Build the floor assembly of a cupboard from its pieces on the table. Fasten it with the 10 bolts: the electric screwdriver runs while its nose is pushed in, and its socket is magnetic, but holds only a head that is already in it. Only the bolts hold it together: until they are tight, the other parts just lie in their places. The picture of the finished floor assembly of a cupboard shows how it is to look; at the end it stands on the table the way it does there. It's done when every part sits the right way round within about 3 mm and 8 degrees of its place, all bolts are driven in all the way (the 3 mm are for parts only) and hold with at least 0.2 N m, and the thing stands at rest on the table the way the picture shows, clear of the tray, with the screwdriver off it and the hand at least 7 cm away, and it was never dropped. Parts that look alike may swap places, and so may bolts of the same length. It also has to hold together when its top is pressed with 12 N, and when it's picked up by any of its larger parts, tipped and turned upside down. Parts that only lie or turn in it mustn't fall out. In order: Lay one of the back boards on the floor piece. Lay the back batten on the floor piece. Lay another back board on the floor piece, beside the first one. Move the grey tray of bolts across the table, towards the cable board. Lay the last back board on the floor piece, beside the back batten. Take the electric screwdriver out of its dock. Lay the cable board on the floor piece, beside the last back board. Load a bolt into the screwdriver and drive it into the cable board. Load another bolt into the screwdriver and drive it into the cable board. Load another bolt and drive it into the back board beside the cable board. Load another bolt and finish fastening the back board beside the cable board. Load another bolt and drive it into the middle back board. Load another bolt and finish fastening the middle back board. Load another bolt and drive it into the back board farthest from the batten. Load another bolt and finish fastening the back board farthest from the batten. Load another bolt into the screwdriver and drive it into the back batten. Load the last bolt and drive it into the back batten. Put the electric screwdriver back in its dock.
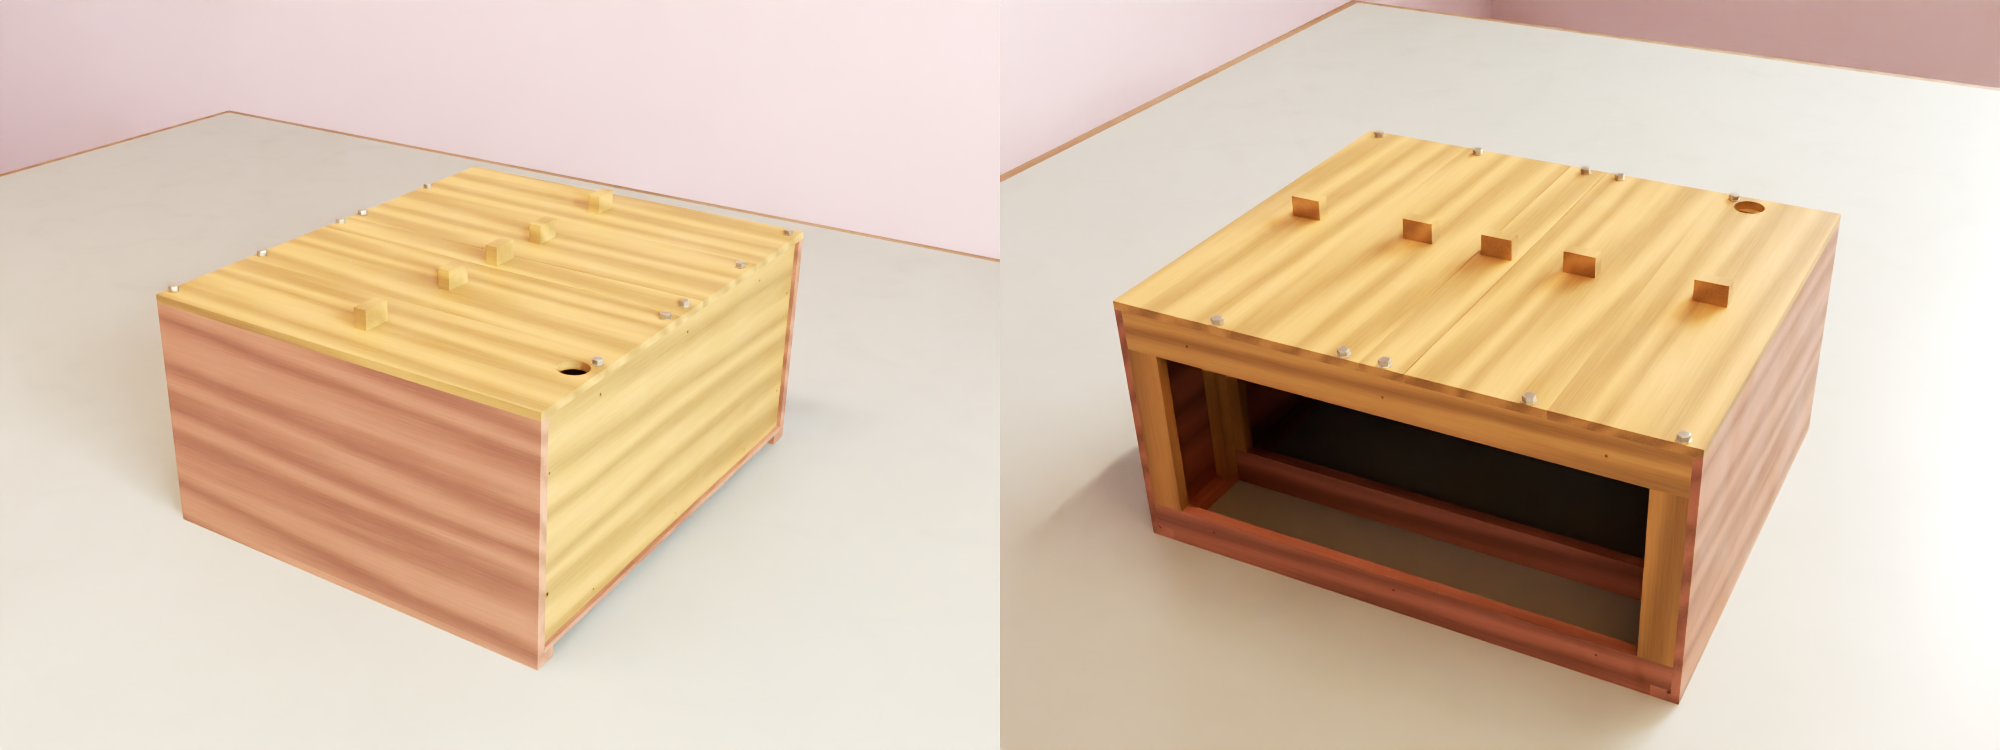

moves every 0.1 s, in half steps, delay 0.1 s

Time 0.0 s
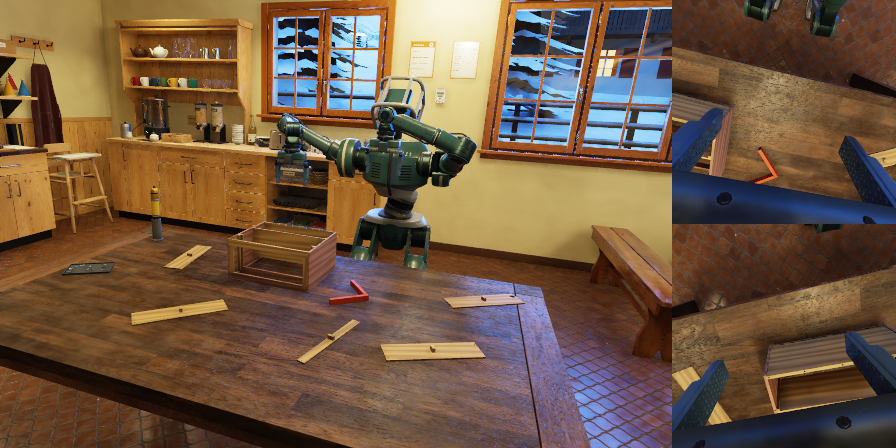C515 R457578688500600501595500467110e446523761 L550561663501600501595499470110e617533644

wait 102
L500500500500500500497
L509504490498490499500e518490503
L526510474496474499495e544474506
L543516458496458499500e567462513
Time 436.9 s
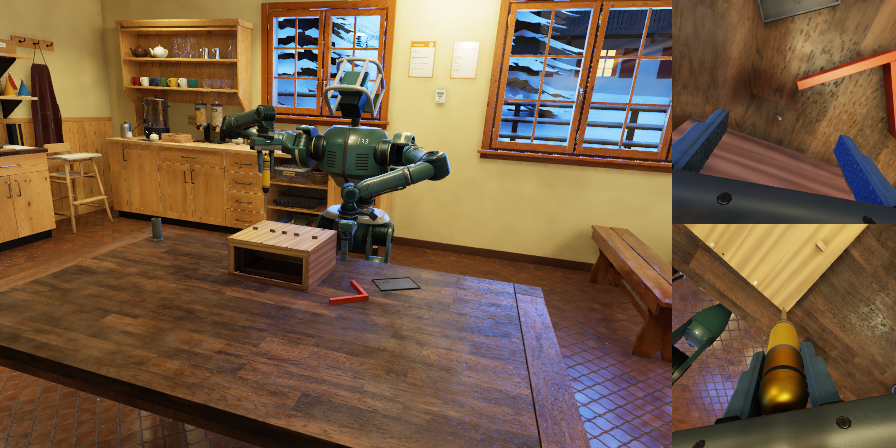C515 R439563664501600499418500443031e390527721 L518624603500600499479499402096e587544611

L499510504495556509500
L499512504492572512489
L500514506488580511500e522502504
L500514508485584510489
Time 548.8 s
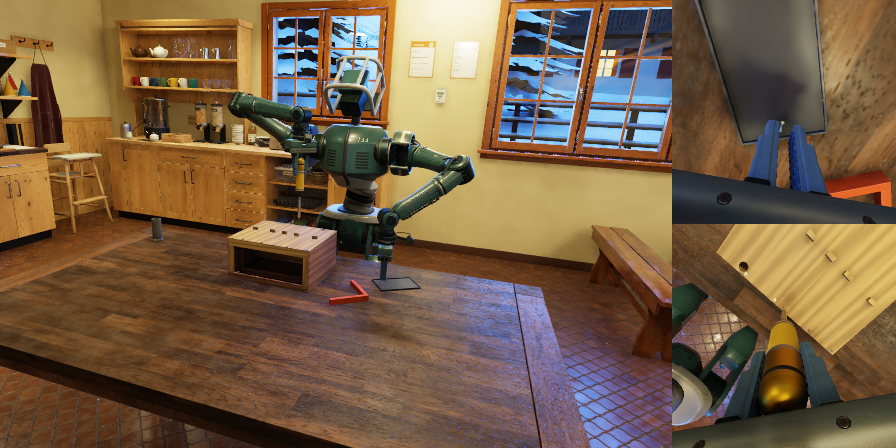C515 R473563652501600499418500443031e407503692 L550643599501600499487499401011e610548618

hold
hold
hold
hold
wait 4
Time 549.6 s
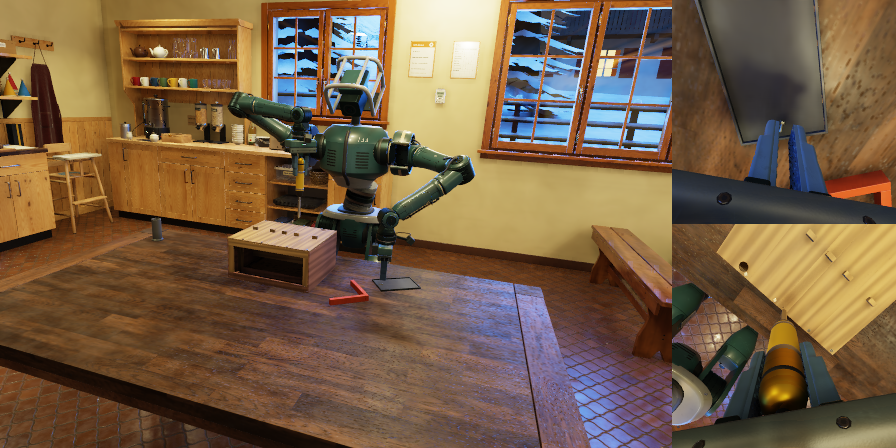C515 R473563652501600499418500443031e407503692 L550643599501600499487499401011e610548618

hold
hold
hold
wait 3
R500510500 L502508501500496500500
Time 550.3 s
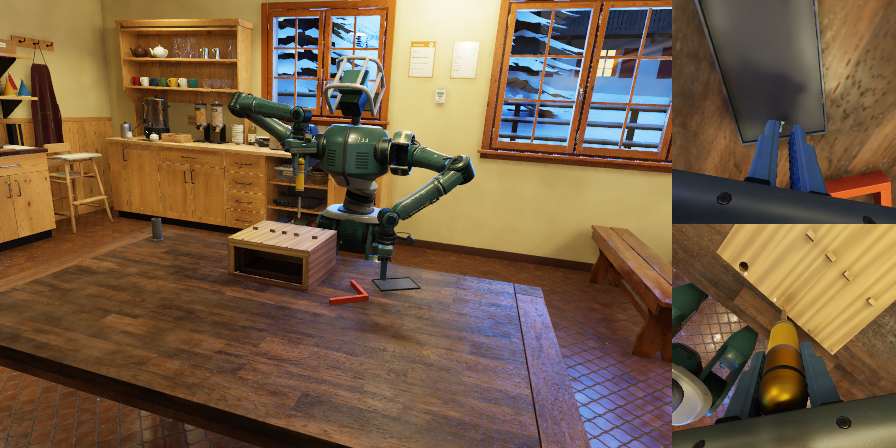C515 R473563652501600499418500443031e407503692 L550643599501600499487499401011e610548618

R500522500 L502518501500492500500
R500526500 L501522502500492500500
R500520500 L501520502
R500514500 L499516502
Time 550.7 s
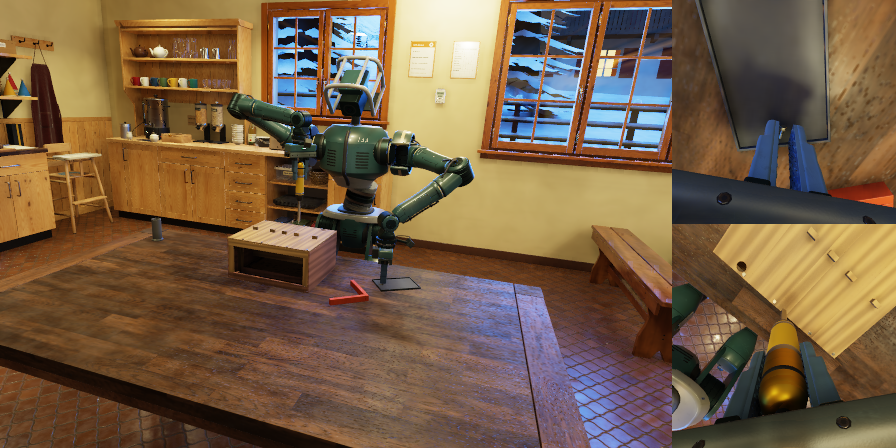C515 R473568652500600499418500443031e407505691 L551647600501600499492499400011e609550618

R502510501 L499512502
L499508502
L500504500
hold
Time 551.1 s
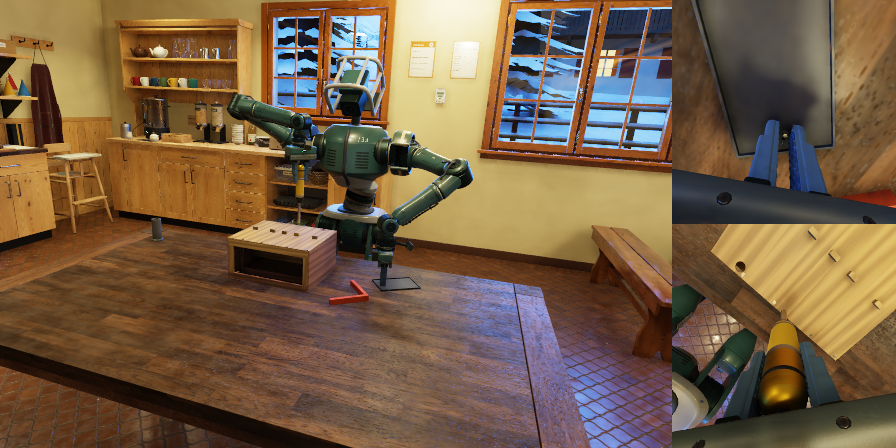C515 R473569652500600499418500443031e407505690 L551649600501600499492499400011e608551618

hold
L500500500500500500495
hold
hold
hold
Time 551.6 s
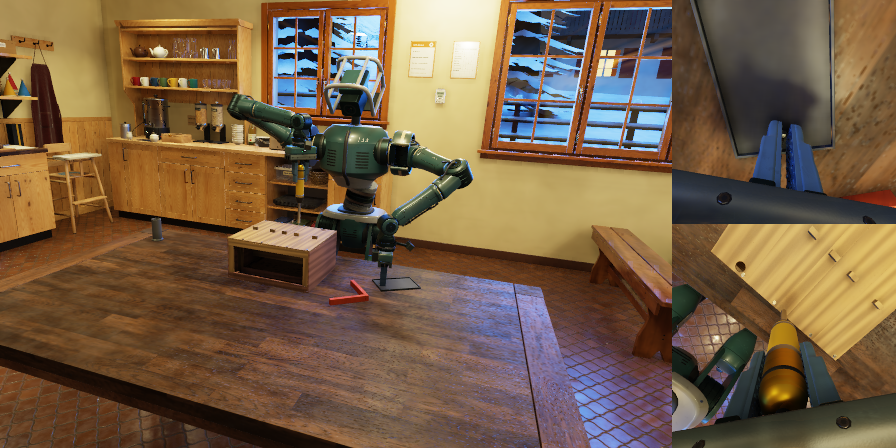C515 R473569652500600499418500443031e407505690 L551649600501600499492499400007e608551618

L500500500500500500497
hold
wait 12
R498500499 L502496501500508500500
L504494501500518500500
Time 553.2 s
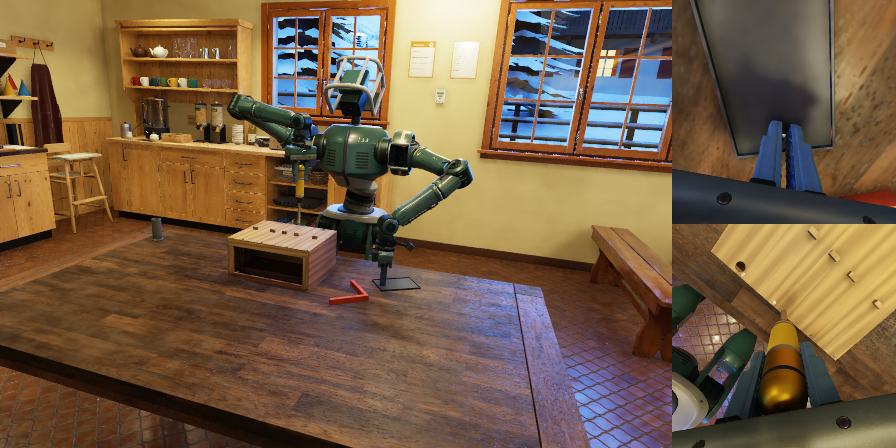C515 R473569652500600499418500443031e407506690 L551649600501600499491499400006e609551618

R500500500 L506496500500532500500
R503500503 L506498500500544500500
R501500502 L506498500500550500500
R498500499 L506498500500554500500
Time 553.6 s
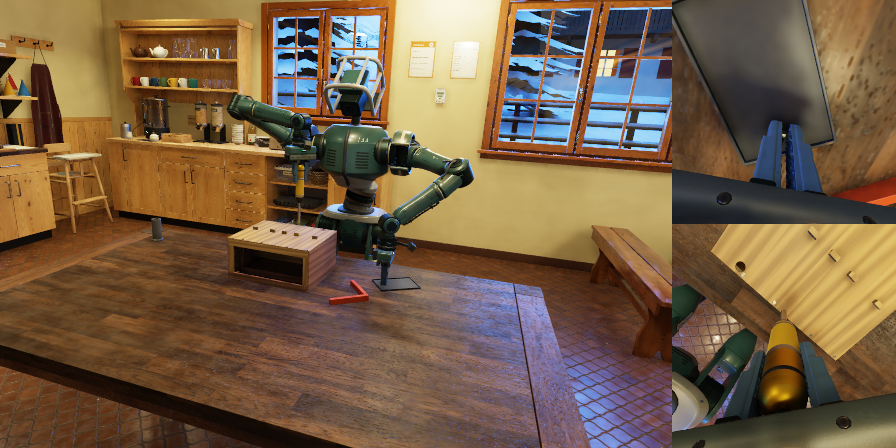C515 R473569653500600499418500443031e407505690 L552648600500600499465499406006e610550618

R497500497 L506500500500556500500
R497498495 L506500500500554500500e499490498
R501498496e505494497 L506500500500550500500
R505496497 L504502501500542500500e510512507
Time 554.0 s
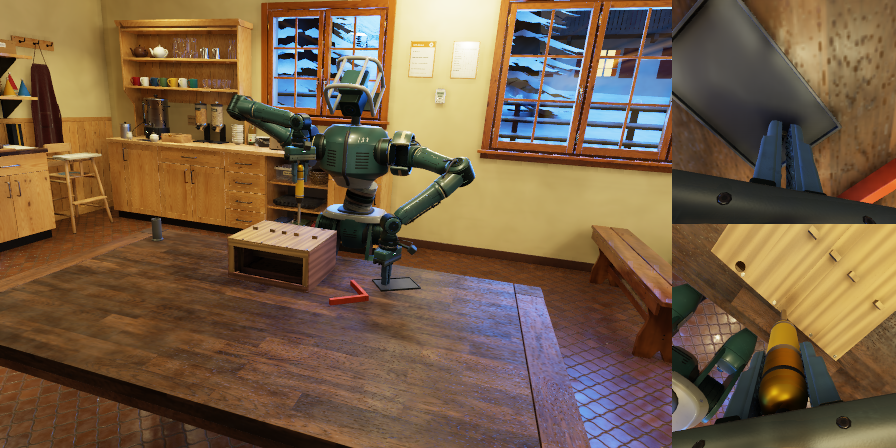C515 R472569652501600499418500443031e407506690 L552648599500600499432499427006e610548618

R506498502 L504504501500528500500
R503502505 L505508504500518500506
R499502504
R498504501 L500500500
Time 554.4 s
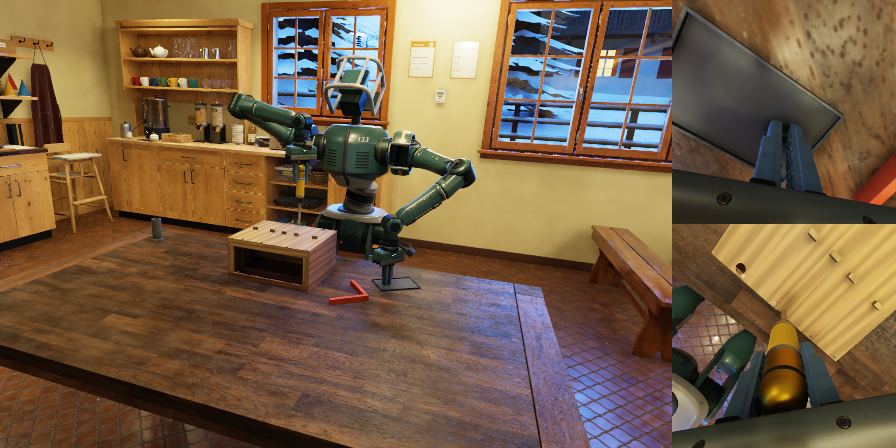C515 R473569652500600498418499443031e407505690 L553649600499600499419499442012e611550619

hold
L500498500
L497486503
L494474507
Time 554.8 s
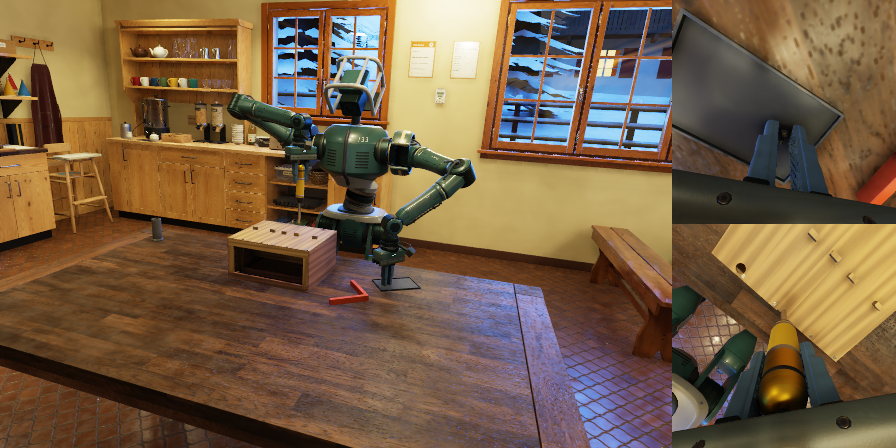C515 R473569652501600498418500443031e407505690 L553648600499600499419499442012e612550619

L490474512
L487480515
L490490512
L496496505
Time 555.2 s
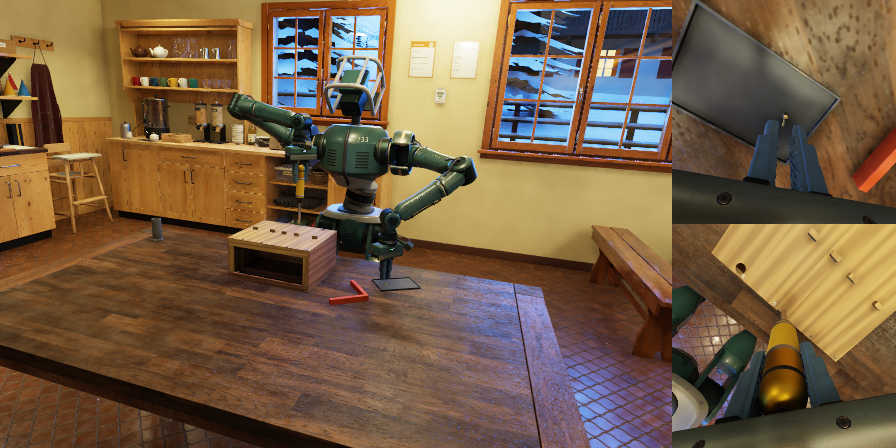C515 R473569652501600498418500443031e407505690 L551643602499600498419498442012e612548619

hold
hold
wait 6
L500500500500500500503
R498502499 L500508500
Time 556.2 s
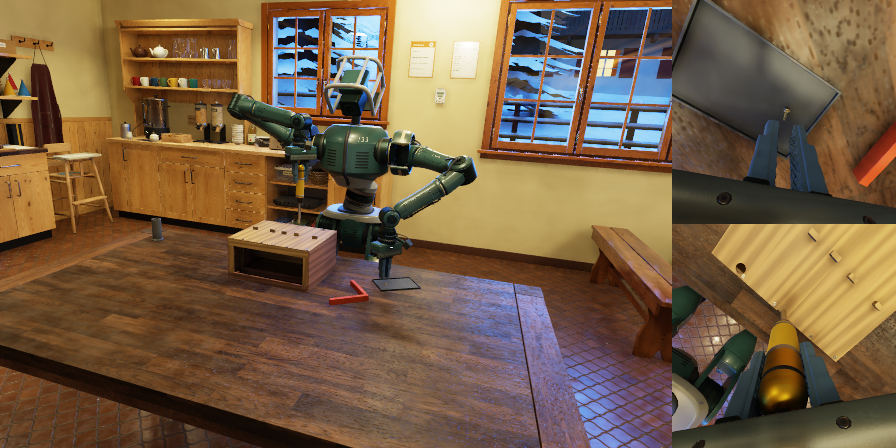C515 R473569652501600498418500443031e407505690 L551643603499600499419499442013e612548619

R499500498 L501518498
L502524499500500500495
R499502504 L502522501
R498502508 L502518501
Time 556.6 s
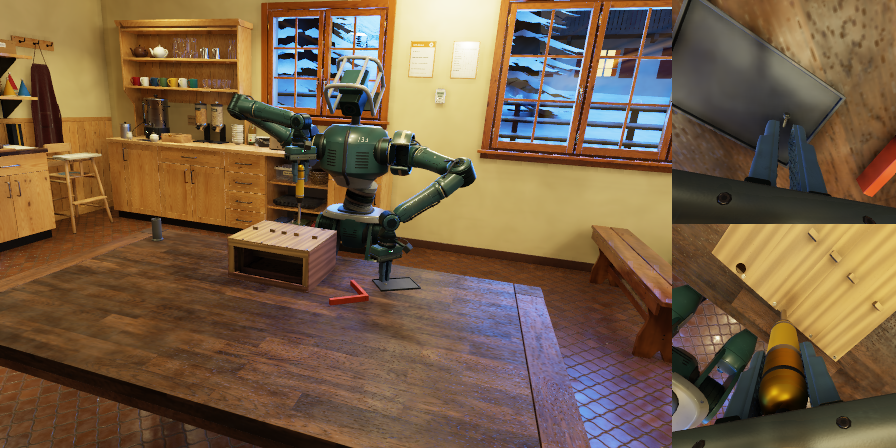C515 R473569652501600499418500443031e407505690 L551647602499600499419499442010e611550619

R495502503 L500514500
R497502497 L498510499
R502500492
R505498495
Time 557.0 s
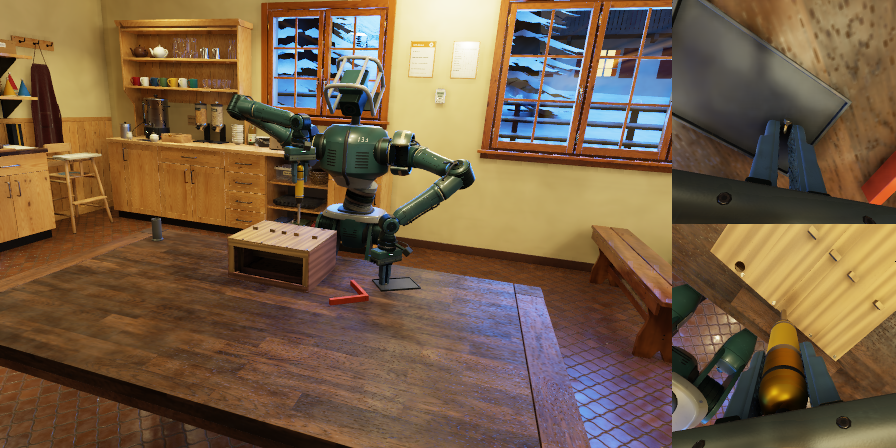C515 R473569652501600499418500443031e407506690 L551649602499600498419499442011e611551619

R506496500
R503496503
R500498506
hold
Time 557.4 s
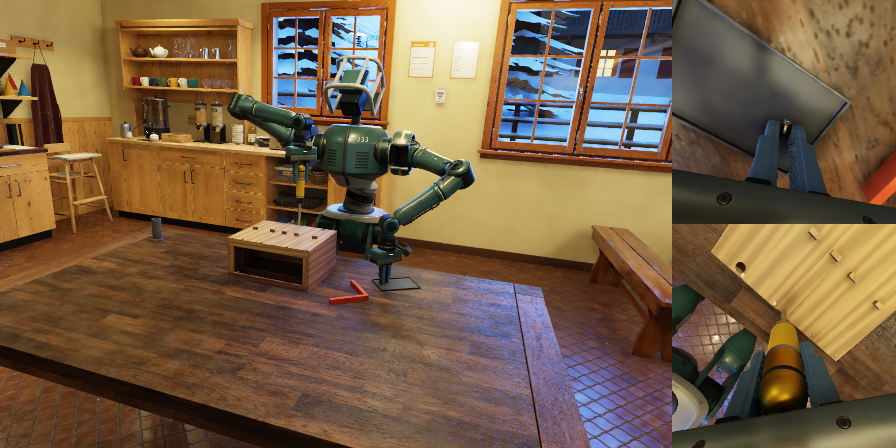C515 R473569652500600499418500443031e407505690 L551649602499600498419499442011e610551619

R498500499501500498500
hold
hold
hold
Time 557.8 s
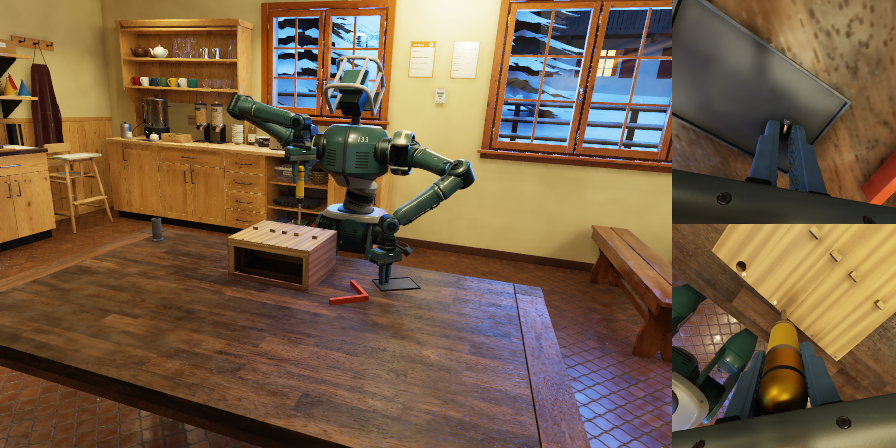C515 R473569652501600499418500443031e407506690 L551649602499600498419499442011e610551619

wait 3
L499502502500500500490
R501500498
R501502498
R501504498
R500504500
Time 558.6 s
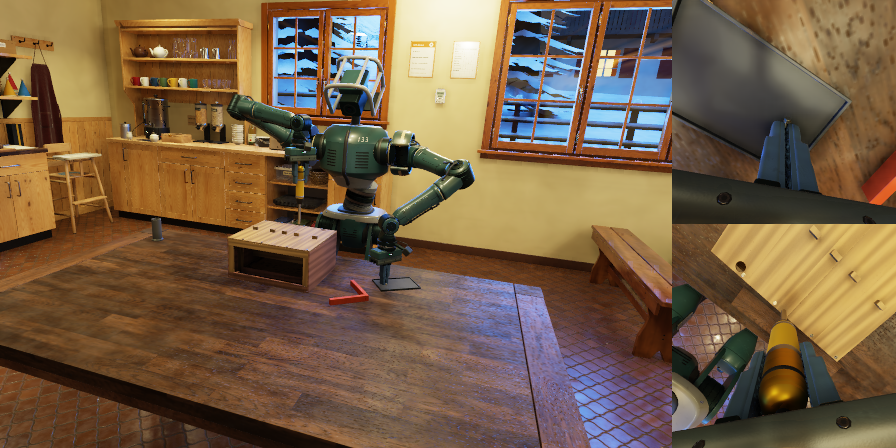C515 R473570652501600500418500443031e407506690 L551649603499600498419499442002e610551619

R501502502
R503500505
R501498502
R498498499
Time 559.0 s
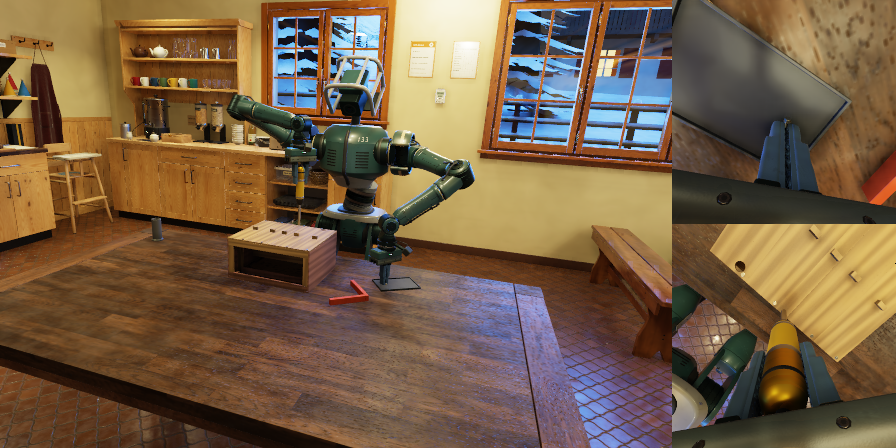C515 R473570653501600499418500443031e407506690 L551649603499600498419499442002e610551619

R497500495
R498500493 L500500500
L500496500
L500492500
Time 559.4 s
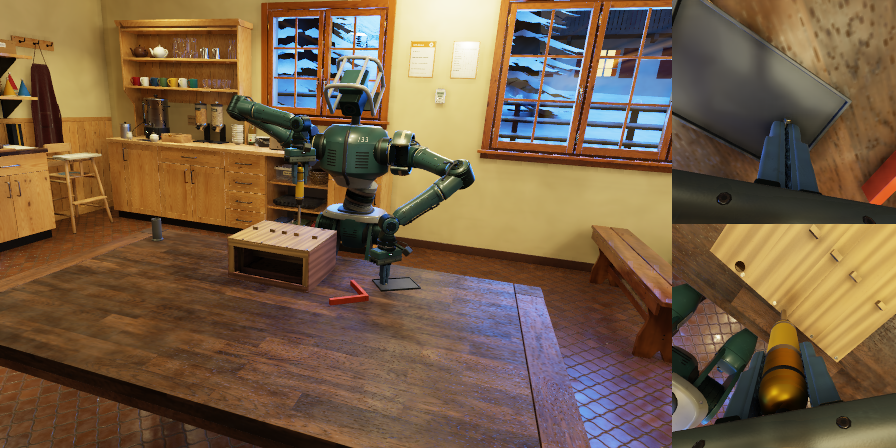C515 R473570652501600500418501443031e406506689 L551649603499600499419499442002e610551619

R502500499 L500488500
L500488500
L501488498
L501488498
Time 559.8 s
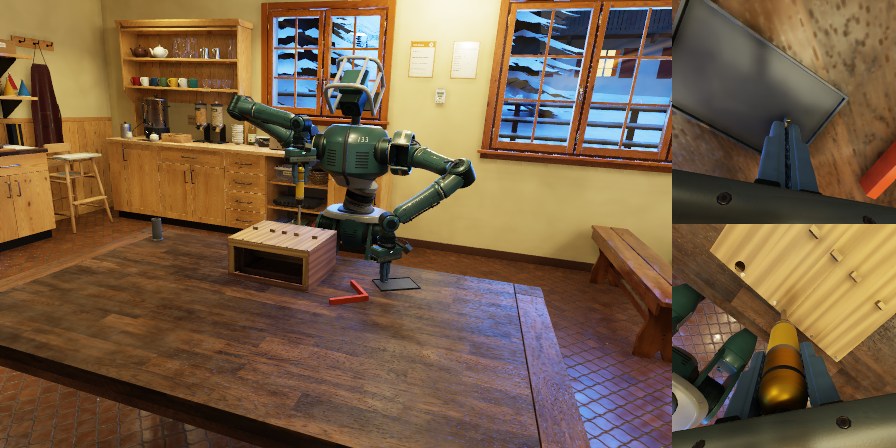C515 R473570652501600500418501443031e407506689 L551647603499600498419499442002e611550619

R502500499 L500488500
R502500501 L500488500
L500490500
R501500502 L500490500
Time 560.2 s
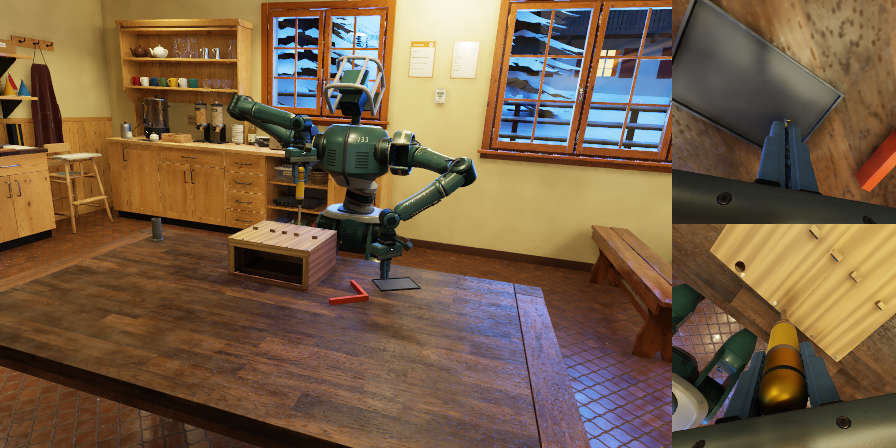C515 R473570652500600500418500443031e407506689 L551644602499600498419499442002e612549619

R501498504
R499500504
R498502499
R499504498
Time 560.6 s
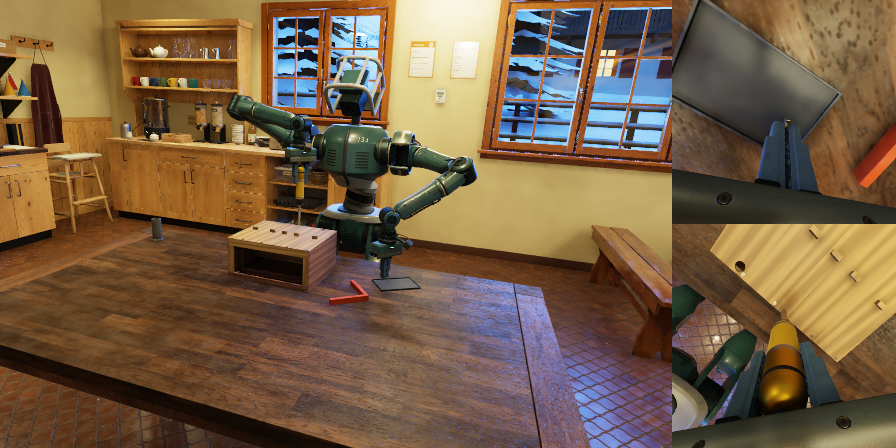C515 R473570652501600499418500443031e406506690 L551643602499600498419499442002e613549620

R501506498
R501508498
R500510500
R500510500
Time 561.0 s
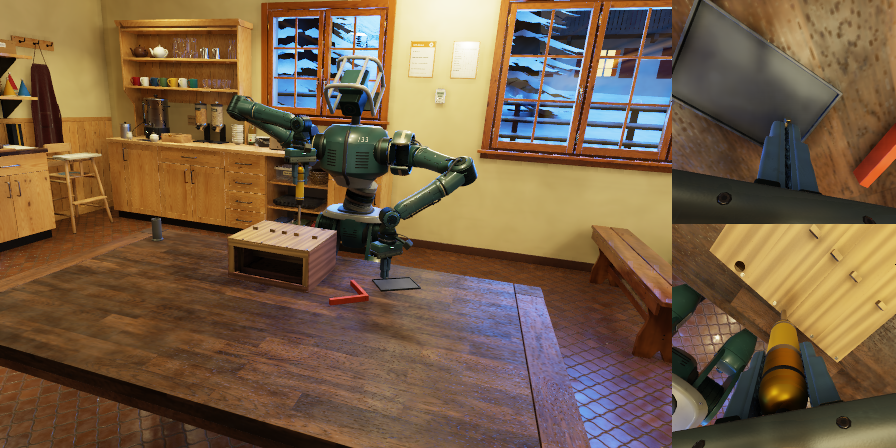C515 R473571652501600500418500443031e406507689 L551643603499600498419499442002e612549620

R500510500
hold
R500510500
hold
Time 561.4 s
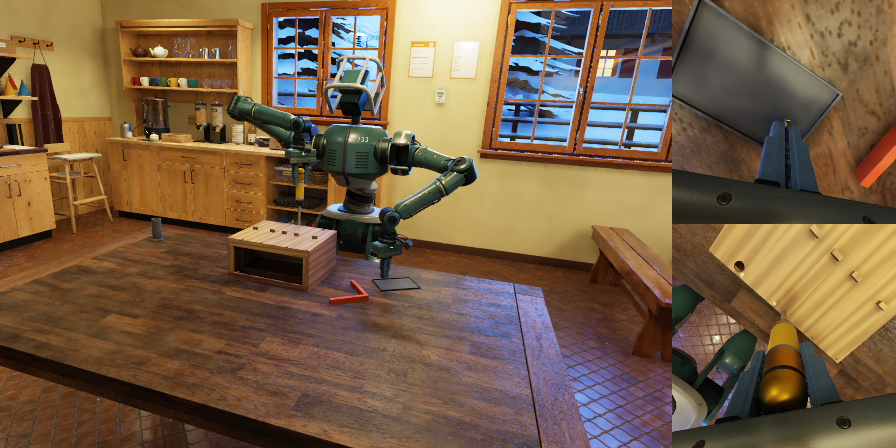C515 R473571652501600499418500443031e406507689 L551643603499600498419499442002e612549620

hold
hold
R498510499
hold
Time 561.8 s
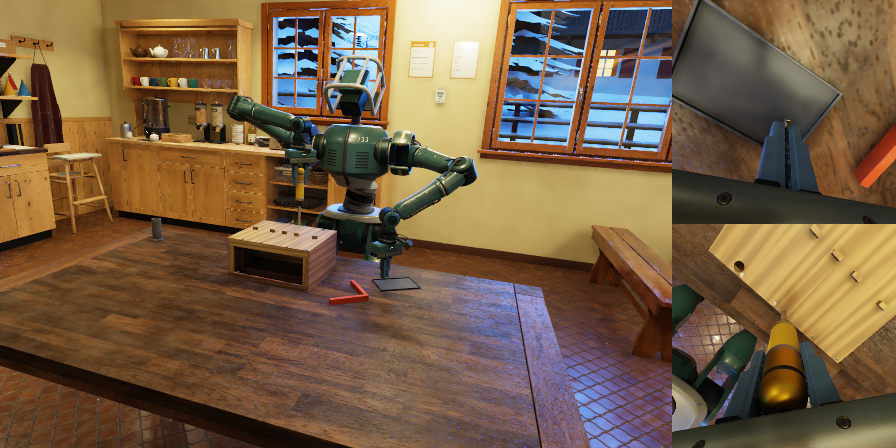C515 R473572652501600499418500443031e406507689 L551643603499600498419499442002e612549620

hold
hold
hold
hold
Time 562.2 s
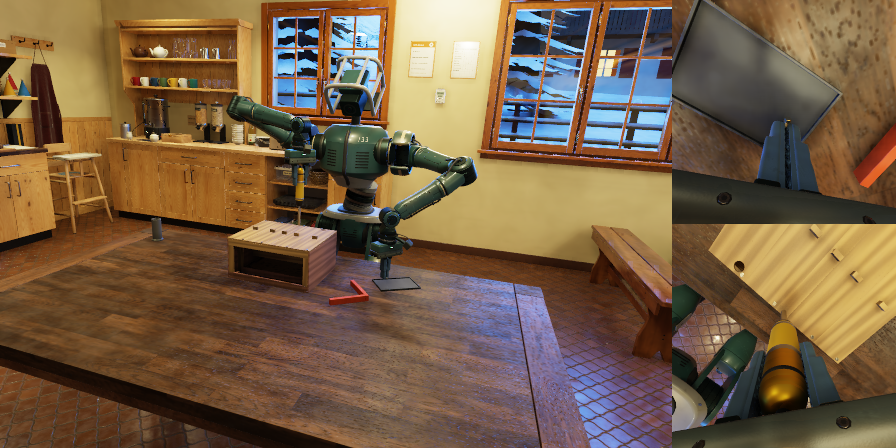C515 R473572652501600500418501443031e406507689 L551643603499600498419499442002e612549620

R501510498
hold
hold
R500510500
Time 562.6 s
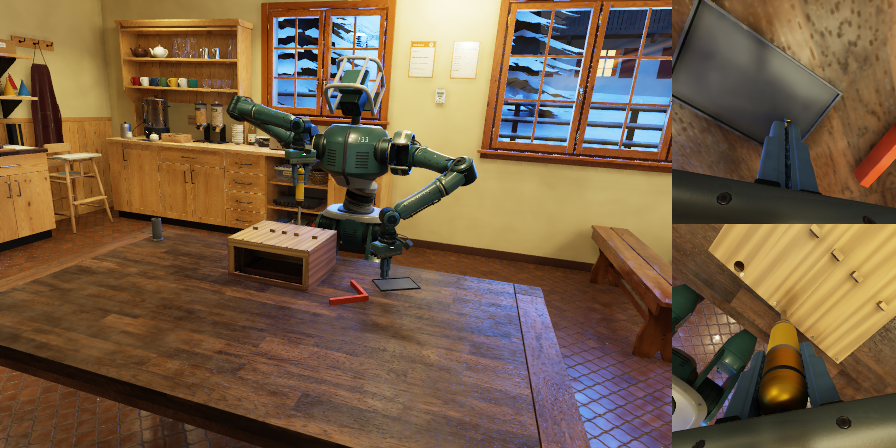C515 R473572652501600500418500443031e406507689 L551643603499600498419499442002e612549620

hold
R500510500
hold
R500512500
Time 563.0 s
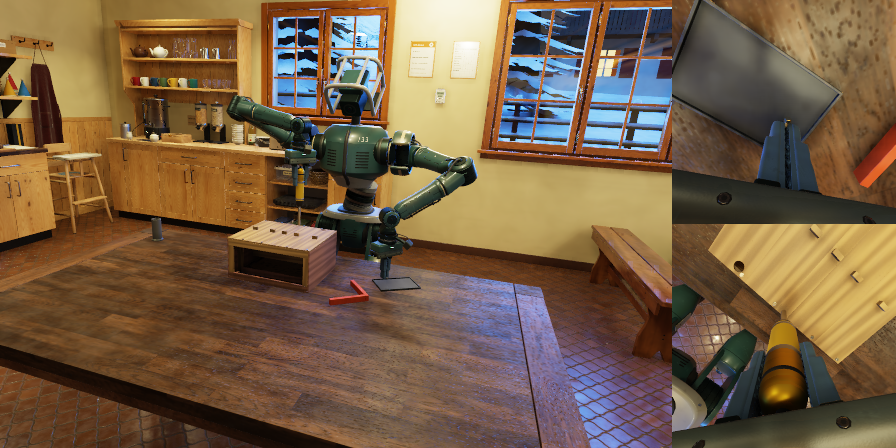C515 R473572652501600500418500443031e406507689 L551643603499600498419499442002e612549620

hold
hold
hold
hold
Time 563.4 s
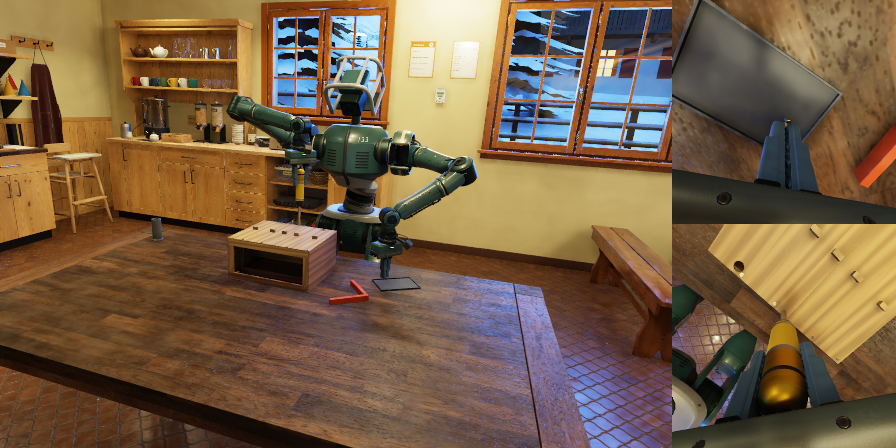C515 R473572652501600499418500443031e406507689 L551643603499600498419499442002e612549620

hold
hold
hold
hold
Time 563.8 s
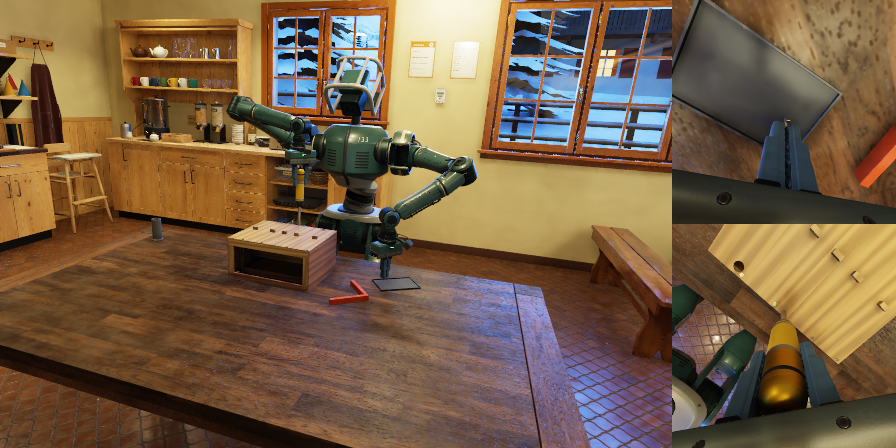C515 R473572652501600499418500443031e406507689 L551643603499600498419499442002e612549620

hold
hold
hold
hold
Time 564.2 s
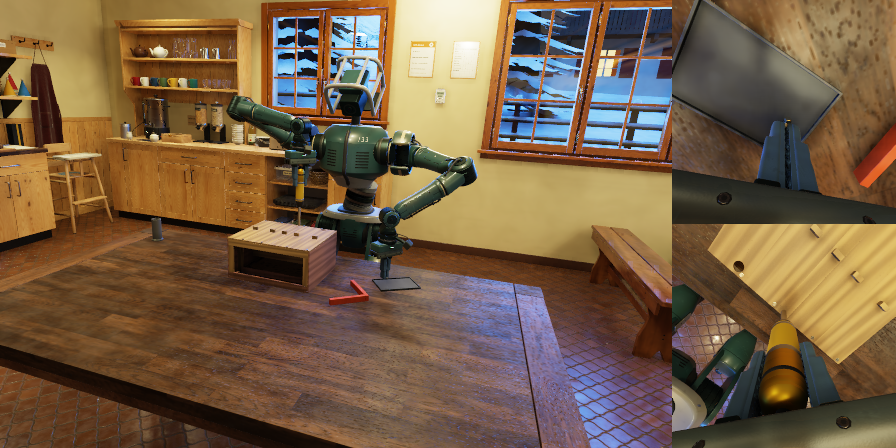C515 R473572652501600499418500443031e406507689 L551643603499600498419499442002e612549620

hold
hold
hold
hold
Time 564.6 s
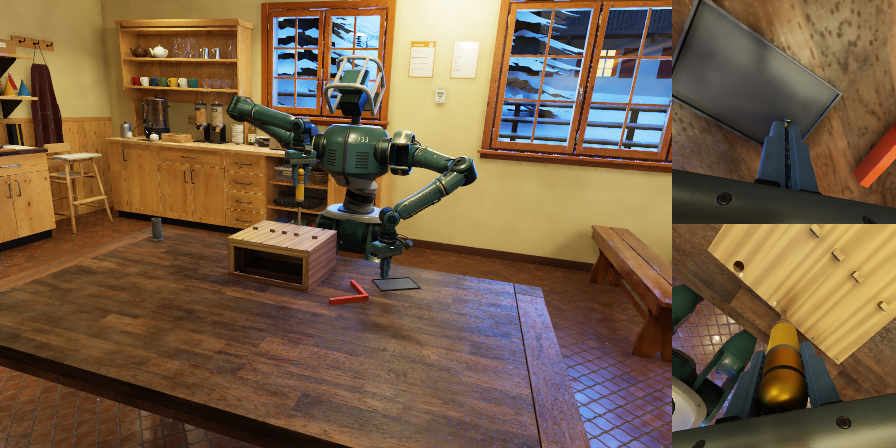C515 R473573652501600500418500443031e406507689 L551643603499600498419499442002e612549620

hold
R500506500
R498502499
R498500499
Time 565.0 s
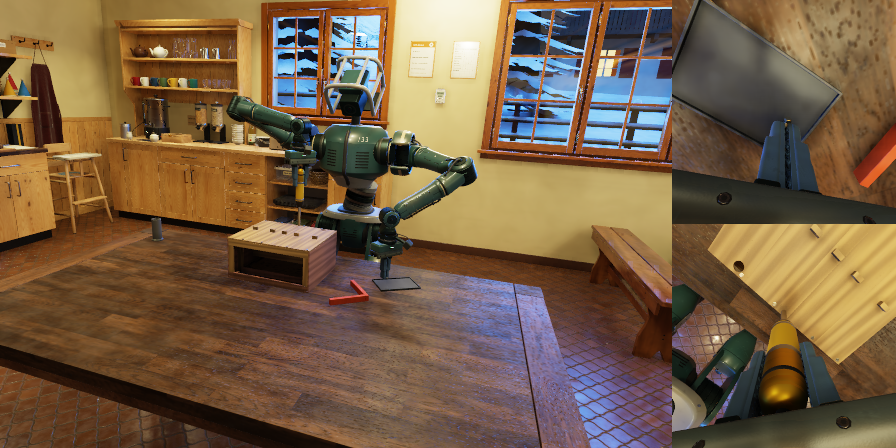C515 R473572652501600499418500443031e406507689 L551643603499600498419499442002e612549620

R501500498
R501500498
hold
hold
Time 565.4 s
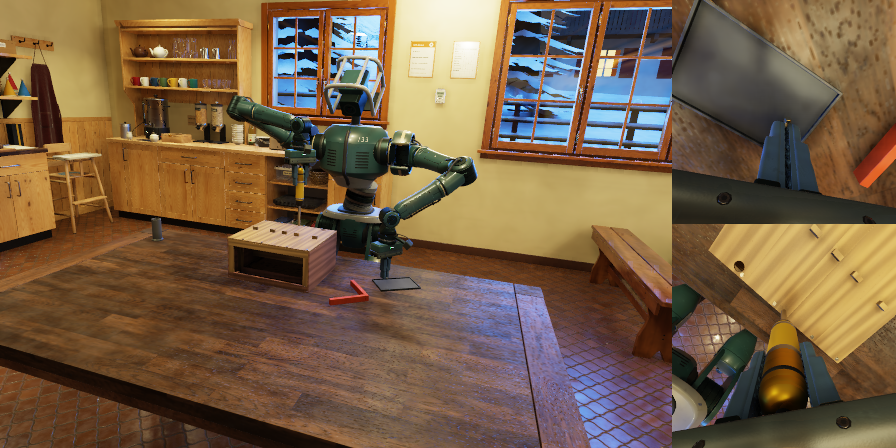C515 R473572652501600500418500443031e406507689 L551643603499600498419499442002e612549620

R500502500
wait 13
R496502499499500498500 L498496501502506501500
R486502498501500490500 L491488502503518505500
R472504496502500480500 L485478502503532511500e506486502
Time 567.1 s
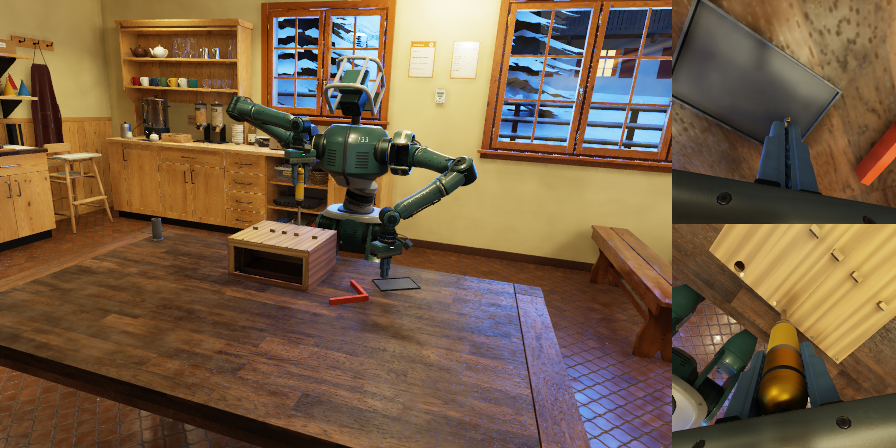C515 R472572652504600500418503443031e404509691 L550642603498600500415498447002e613548620

R460506495503500470500e452548559 L476470505506548516500
R452506494504500466500 L471462508507562521500e514488508
R449510496504500464500 L467458507503570526500
R451514496504500464500 L466462509500574529500
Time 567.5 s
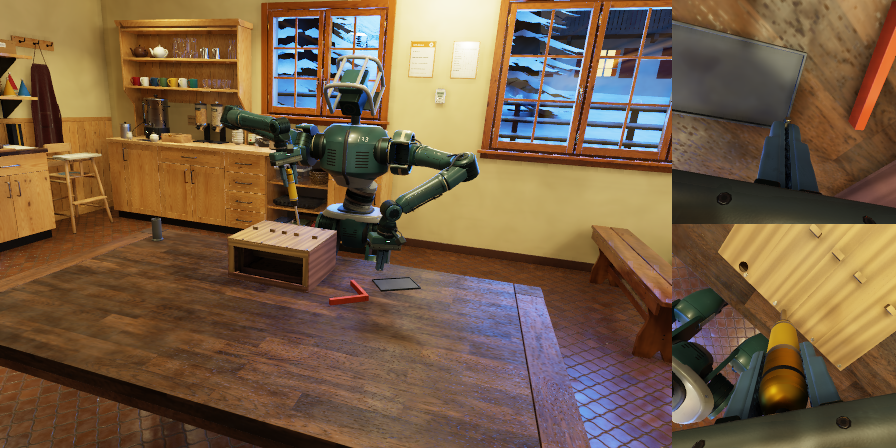C515 R461572651528596503421524443031e394520704 L544635604485599507402486486002e615545621

R459514497503500470500 L463458506497576532500
R470510497502500478500 L463456504494576534500
R482504497502500486500 L466458503492574535500
R490494497 L465458500489572538500
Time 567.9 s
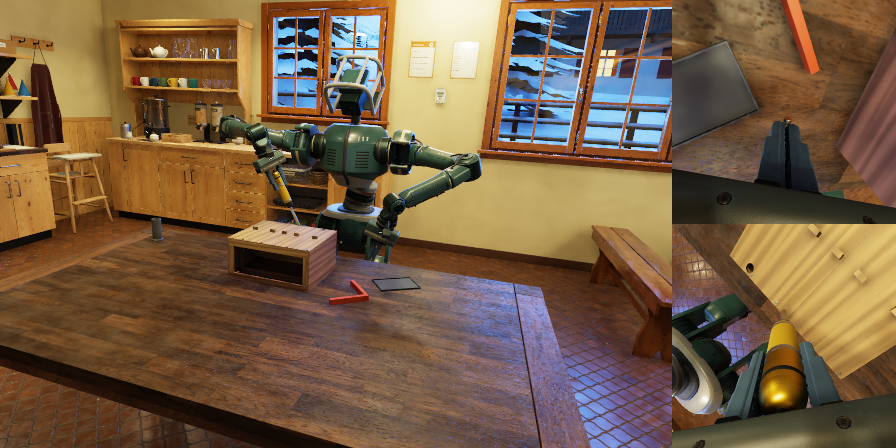C515 R454574650545589504427539444031e391527712 L535625606467593516415464539002e618546623

R496482499501500498500 L465458500485570539500
R502470499 L463458500480570540500
R506456493 L461458499478568541500
R518450482496502501500 L461460499477566543500e496512499
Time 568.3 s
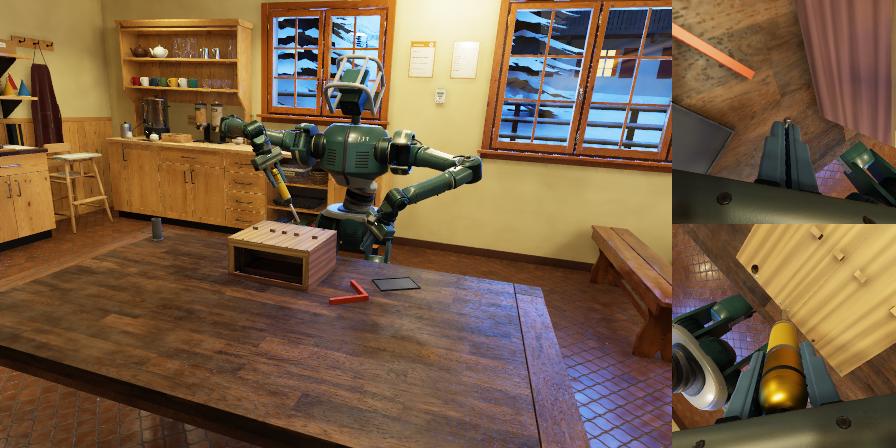C515 R454569650545589505428540444031e391526711 L527616606452584525459453578002e619548624

R542456464491502502500 L461462497472564546500
R560464449487502502500 L459462497470560547500
R566466444485504502500 L457462498468558547500
R566466444485504500500e532464447 L457462498468554547500
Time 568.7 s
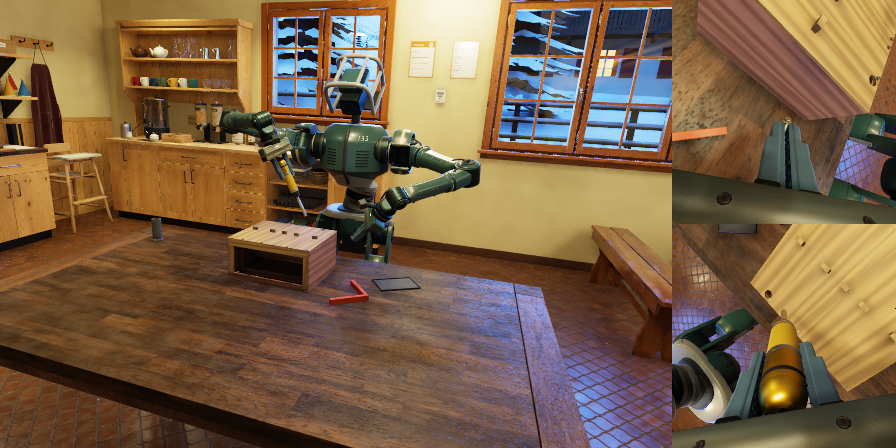C515 R465561640544590496426534442031e395519701 L519607606439572534513467593002e617552623

R567466442485504500500 L463466500469546543500e489520495
R567466440485504502500 L469472499472536538500
R567466440485504502500 L475476499477526529500
R564470443485504502500 L484486499484518518500
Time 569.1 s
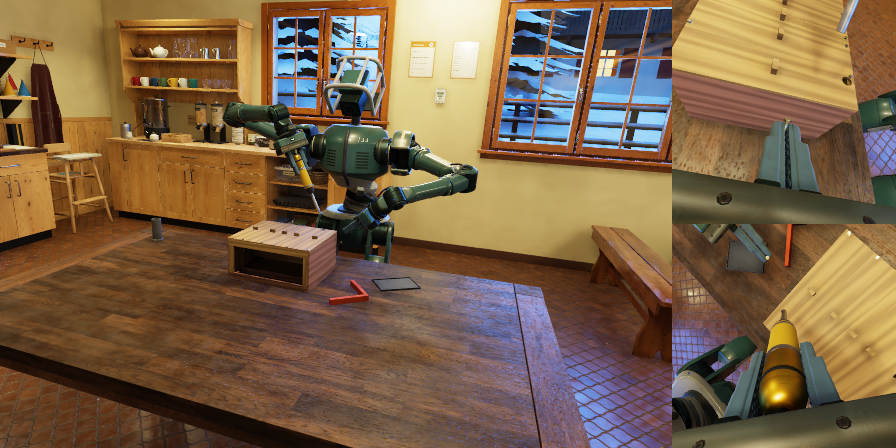C515 R480554628542590486424527441031e404512689 L512601607431561539544494590002e615556622

R561474447485502502500 L492492500
R554486455487502501500 L498498501499502504500
R538504469
R519514485e517496484 L500502500500500500500
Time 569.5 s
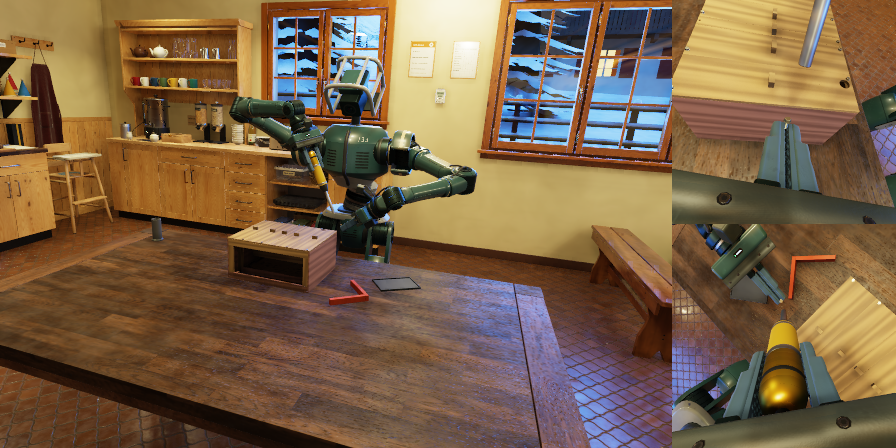C515 R491552619541589478422521441031e412508680 L511600607429559539548499588002e615557622

R505510495
hold
hold
R500498500
